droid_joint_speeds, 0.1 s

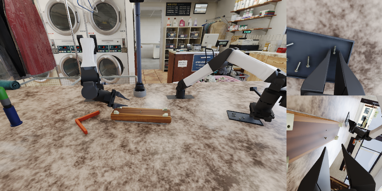R joints 14 11 121 24 24 2, 322 -73 861, -6 93 -37, -42 31 85, 28. L joints -36 48 64 75 103 -61, 355 606 776, -22 11 -97, 43 90 0, 14. Camera 922 -11 1167, -91 4 -41, 5 100 -1

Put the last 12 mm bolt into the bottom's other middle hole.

[0.00, 0.00, 0.00, 0.00, 0.00, 0.00, 0.63, 0.00, 0.00, 0.00, -0.02, 0.03, 0.00, 0.81]
